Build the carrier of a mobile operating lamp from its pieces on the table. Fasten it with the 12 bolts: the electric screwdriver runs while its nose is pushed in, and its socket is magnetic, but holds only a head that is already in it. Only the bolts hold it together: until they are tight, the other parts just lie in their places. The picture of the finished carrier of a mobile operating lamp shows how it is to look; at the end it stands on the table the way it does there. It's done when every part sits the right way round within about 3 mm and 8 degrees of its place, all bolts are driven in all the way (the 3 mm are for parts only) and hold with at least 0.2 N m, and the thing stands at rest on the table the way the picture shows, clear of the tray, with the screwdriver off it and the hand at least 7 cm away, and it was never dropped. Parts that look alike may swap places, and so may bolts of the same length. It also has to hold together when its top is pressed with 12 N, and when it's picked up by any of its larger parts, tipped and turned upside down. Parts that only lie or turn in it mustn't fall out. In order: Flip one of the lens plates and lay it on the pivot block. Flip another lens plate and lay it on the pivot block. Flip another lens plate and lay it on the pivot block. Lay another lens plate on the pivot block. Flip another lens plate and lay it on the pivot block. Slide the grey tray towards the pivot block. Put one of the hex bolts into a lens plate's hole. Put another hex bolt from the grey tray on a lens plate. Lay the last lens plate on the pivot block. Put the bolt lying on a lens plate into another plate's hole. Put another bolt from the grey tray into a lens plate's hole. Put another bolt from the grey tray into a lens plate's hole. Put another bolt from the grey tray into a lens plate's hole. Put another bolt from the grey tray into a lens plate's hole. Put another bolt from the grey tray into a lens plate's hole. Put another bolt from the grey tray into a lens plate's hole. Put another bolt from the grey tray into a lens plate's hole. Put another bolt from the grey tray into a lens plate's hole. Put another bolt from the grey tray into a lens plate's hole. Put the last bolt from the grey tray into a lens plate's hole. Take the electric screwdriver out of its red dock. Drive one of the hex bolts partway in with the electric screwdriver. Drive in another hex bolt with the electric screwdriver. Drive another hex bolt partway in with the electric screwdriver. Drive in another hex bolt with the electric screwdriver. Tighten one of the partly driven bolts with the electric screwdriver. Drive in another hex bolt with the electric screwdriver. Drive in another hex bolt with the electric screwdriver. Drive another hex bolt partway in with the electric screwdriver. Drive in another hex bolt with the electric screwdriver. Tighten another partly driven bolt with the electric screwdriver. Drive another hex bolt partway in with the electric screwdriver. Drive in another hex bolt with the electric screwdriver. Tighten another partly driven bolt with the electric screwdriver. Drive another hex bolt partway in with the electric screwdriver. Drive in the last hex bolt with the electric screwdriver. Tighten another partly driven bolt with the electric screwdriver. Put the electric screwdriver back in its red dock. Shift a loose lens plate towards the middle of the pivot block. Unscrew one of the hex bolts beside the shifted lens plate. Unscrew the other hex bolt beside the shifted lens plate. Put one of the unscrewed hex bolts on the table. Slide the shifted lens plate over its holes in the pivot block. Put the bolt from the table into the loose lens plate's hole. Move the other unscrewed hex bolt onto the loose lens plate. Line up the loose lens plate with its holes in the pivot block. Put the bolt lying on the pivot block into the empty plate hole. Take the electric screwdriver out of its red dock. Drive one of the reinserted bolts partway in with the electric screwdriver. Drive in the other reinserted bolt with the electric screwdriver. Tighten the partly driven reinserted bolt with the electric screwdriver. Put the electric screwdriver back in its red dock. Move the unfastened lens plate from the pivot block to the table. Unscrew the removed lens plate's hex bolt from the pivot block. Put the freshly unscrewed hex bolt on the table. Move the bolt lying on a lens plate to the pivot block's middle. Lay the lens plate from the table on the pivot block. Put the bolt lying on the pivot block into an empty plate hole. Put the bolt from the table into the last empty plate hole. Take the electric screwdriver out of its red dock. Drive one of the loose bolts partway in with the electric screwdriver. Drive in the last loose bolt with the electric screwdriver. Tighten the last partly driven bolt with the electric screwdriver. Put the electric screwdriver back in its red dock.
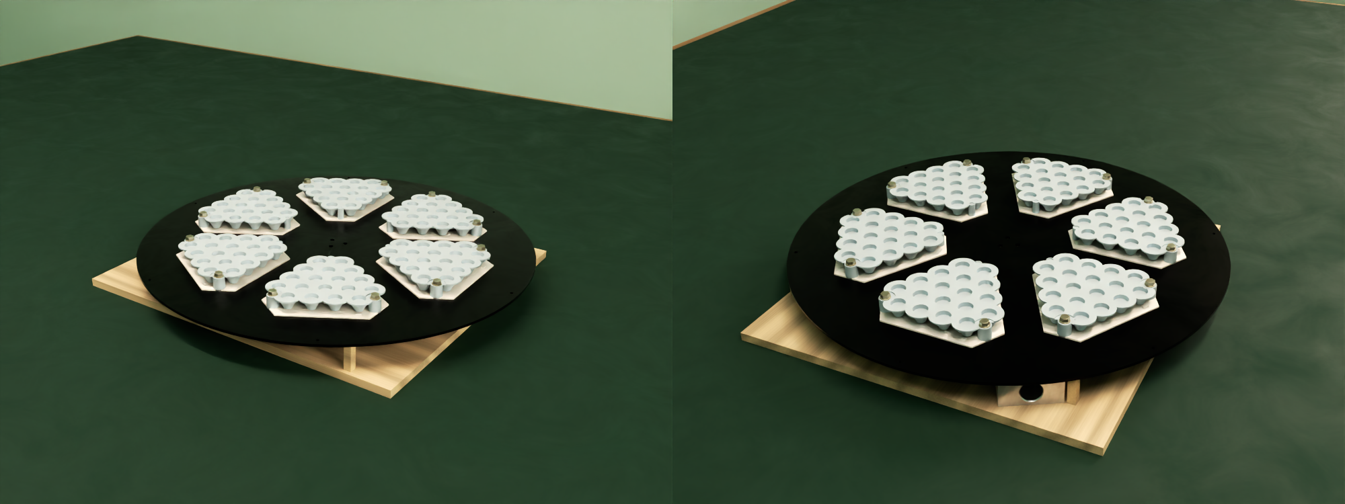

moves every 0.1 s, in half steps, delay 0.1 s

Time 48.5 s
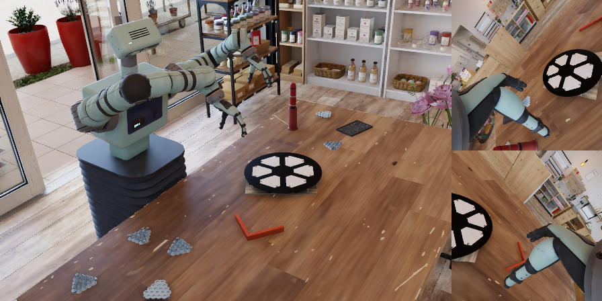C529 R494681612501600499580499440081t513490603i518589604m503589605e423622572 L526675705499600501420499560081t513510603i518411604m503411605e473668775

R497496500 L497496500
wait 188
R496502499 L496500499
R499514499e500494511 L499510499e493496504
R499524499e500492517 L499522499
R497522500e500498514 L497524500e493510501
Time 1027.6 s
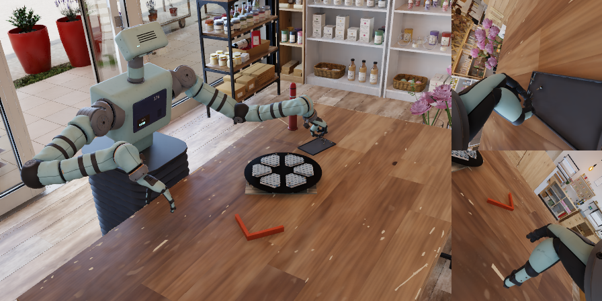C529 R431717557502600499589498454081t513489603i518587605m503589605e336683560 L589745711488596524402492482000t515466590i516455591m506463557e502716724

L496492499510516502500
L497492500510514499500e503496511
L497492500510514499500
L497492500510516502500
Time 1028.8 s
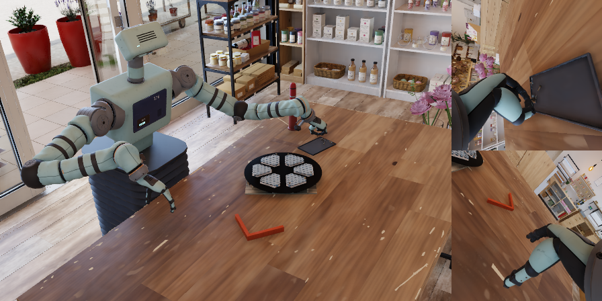C529 R431717557502600499589498454081t513489603i518587605m503589605e336683560 L589742709500588548402491516000t515466590i516455591m506463557e502716730

L496492499510514502500
L497492500508516500500
L497494500508516500500
L497494500511516500500
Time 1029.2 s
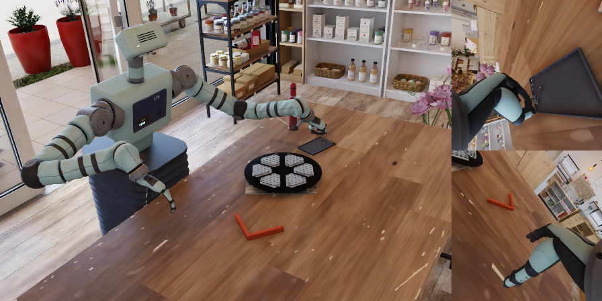C529 R431717557502600499589498454081t513489603i518587605m503589605e336683560 L589740709505584554404489527000t515466590i516455591m506463557e502716732

L497492500510516499500t499499500
L499492499509514497500
L497492500509514497500
L496492501507516496500
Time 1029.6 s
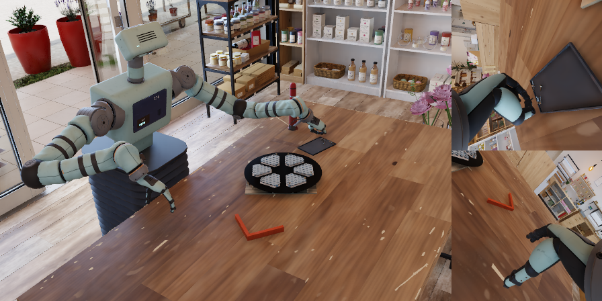C529 R431717557502600499589498454081t513489603i518587605m503589605e336683560 L589739708513579560408487537000t514466590i516455591m506463557e502716734

L496492501509516494500
L499492501509516494500
L499494501507516493500t500499500
L496496501506514494500
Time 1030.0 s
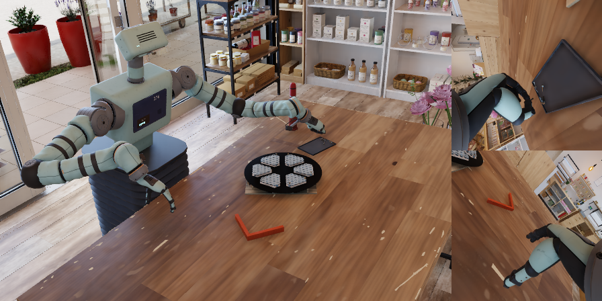C529 R431717557502600499589498454081t513489603i518587605m503589605e336683560 L589738708524574562413488547000t514466590i516455591m506463557e500716739

L496496499507514496500
L496496501509516494500
L496494501509516494500
L496494501509516494500
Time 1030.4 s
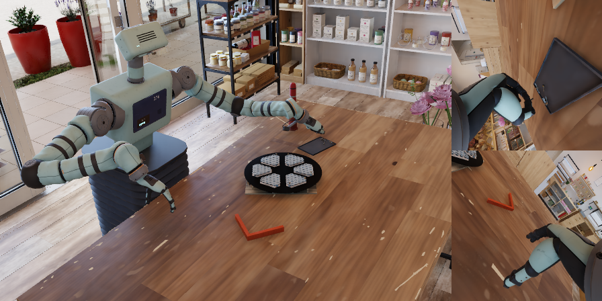C529 R431717557502600499589498454081t513489603i518587605m503589605e336683560 L588738707534569563418489557000t514466590i516455591m506463557e499716743

L497494500509516494500
L496494499507514493500
L494494500507514493500
L496494501509516494500
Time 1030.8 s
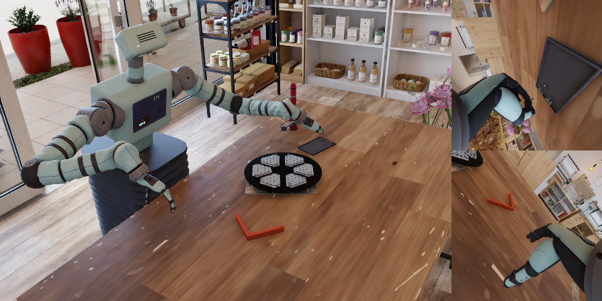C529 R431717557502600499589498454081t513489603i518587605m503589605e337683560 L588737707545563563425488565000t514466590i516455591m506463557e498715748

L497492500507516496500
L497492503507516496500
L497492503509516494500
L496494501509516494500
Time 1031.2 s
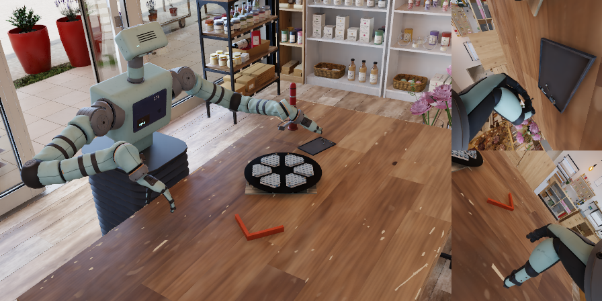C529 R431717557502600499589498454081t513489603i518587605m503589605e337683560 L588736706555557561433487573000t514466590i516455591m506463557e497713752

L497494503509514494500
L499494501507514493500
L497494500506516494500
L493492496507516496500t501499499
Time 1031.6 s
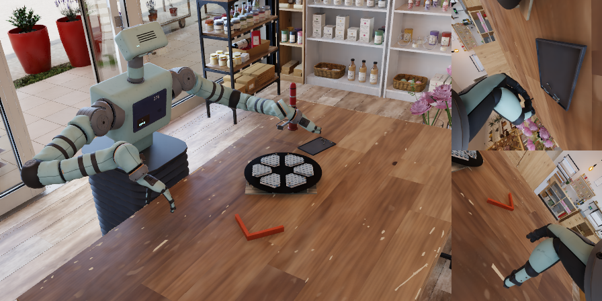C529 R431717557502600499589498454081t513489603i518587605m503589605e337683560 L587735706564551557441485580000t514466590i516455591m506463557e496711756

L489488489506516497500
L485486481501518499500
L480486477500518500500
L480486474500518500500t500499500
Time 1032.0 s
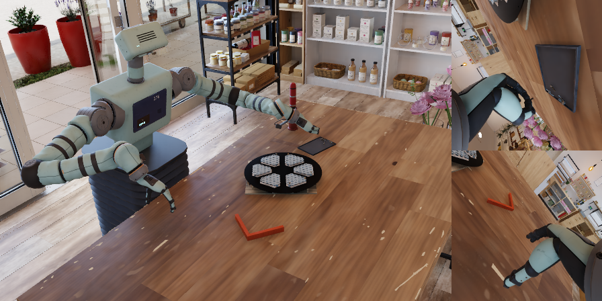C529 R431717557502600499589498454081t513489603i518587605m503589605e337683560 L585733703573548550452483586000t515466590i516455591m506463557e496709760

L480486474500518500500e504482510
L480488477500518500500
L479490476500518500500
L480494477499516501500
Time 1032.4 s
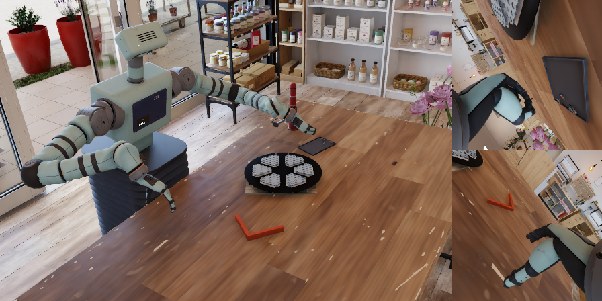C529 R431717557502600499589498454081t513489603i518587605m503589605e337683560 L581731696579547539464483592000t515466590i516455591m506463557e496706762

L489496489
hold
hold
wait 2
L496498499500504500500
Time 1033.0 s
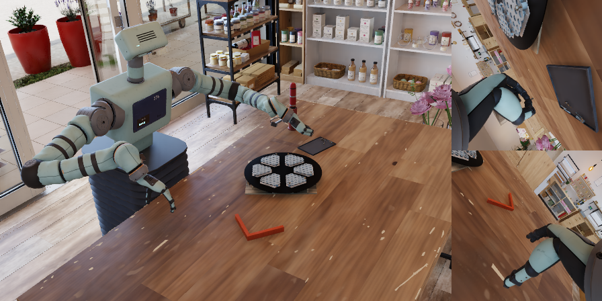C529 R431717557502600499589498454081t513489603i518587605m503589605e337683560 L579730694580548535469483594000t515466590i516455591m506463557e496705763

L487500487500510500500
L480500477500514500500
L480500474499518499500
L480502474499518499500
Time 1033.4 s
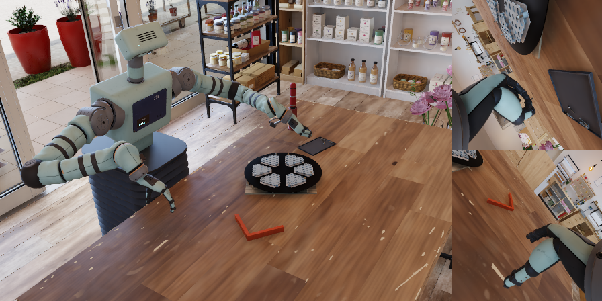C529 R431717557502600499589498454081t513489603i518587605m503589605e337683560 L576731690583548528477483596000t515466590i516455591m506463557e496704763

L478500474500518500500
L478496474500518500500
L483498480500514500500
L489498489500510500500
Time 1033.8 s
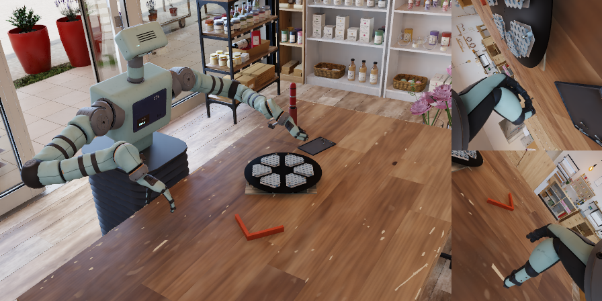C529 R431717557502600499589498454081t513489603i518587605m503589605e337683560 L572732684586548517490483598000t515466590i516455591m506463557e497703764

L493496496
hold
hold
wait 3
B498504491
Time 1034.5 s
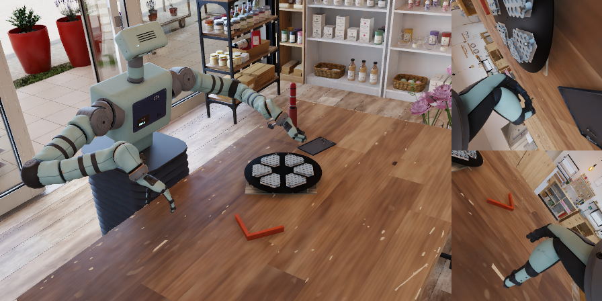C529 R431717557502600499589498454081t513489603i518587605m503589605e337683560 L571732682587548514493483598000t515466590i516455591m506463557e497702764

B495512476
B492520460
B489526447
B488529439
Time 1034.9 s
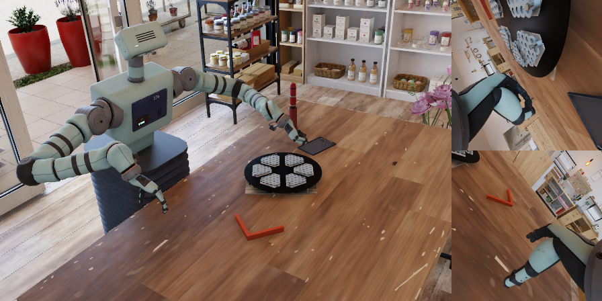C529 R421717560502600500584498446081t513489603i518587605m503589605e324683576 L571731672588548506502483599000t515466590i516455591m506463557e507702760

B488530438
B489528443
B491523453
B493515468
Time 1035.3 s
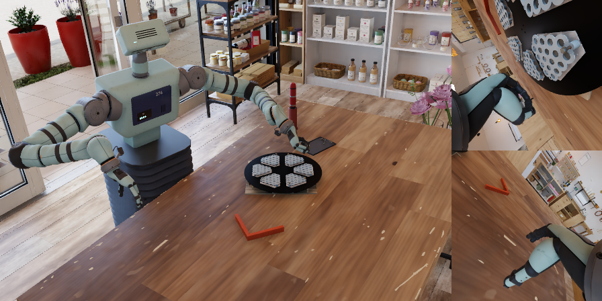C529 R402717570502600499573498432081t513489603i518587605m503589605e310684601 L570732653587548490520483597000t515466590i516455591m506463557e521702750

B497507485
hold
hold
hold
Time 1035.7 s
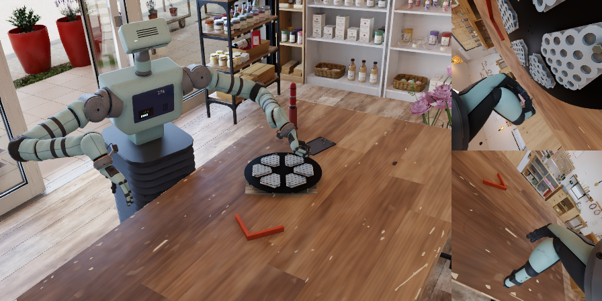C529 R397717572502600499570498429081t513489603i518587605m503589605e308684605 L569732648587548486524483596000t515466590i516455591m506463557e524702749

hold
hold
hold
hold
